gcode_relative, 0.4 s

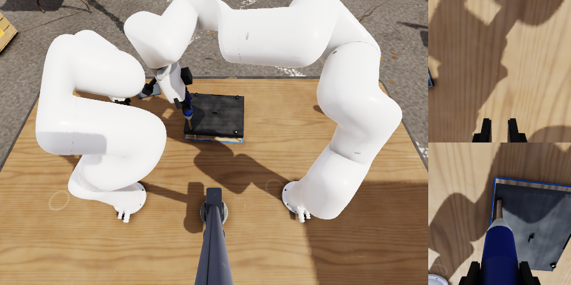R 331 97 261, 1 -24 -97, 100 4 0, 36. L 420 364 152, 1 0 -100, -100 -10 -1, 15. Head 0 63. Camera -97 0 788, 45 0 -89, 0 -100 0

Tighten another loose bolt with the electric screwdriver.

T1 G91 G1 X0.0 Y0.0 Z-0.3 A0.0 B0.0 C0.0 S0.2
